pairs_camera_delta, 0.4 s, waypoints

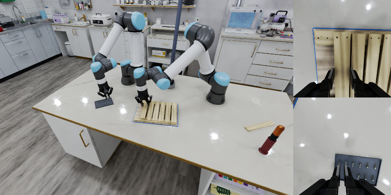R -319 -5 1237, 14 78 61, -89 37 -27, 9. L -13 53 1176, 14 80 59, 98 -1 -22, 36. Camera 805, -3 -80 -60

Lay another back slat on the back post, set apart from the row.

R: position x=-12 y=+13 z=+22 rotation rx=-0.8 ry=-0.4 rz=+8.0 grip=+1 | L: position x=+0 y=+0 z=-1 grip=-3
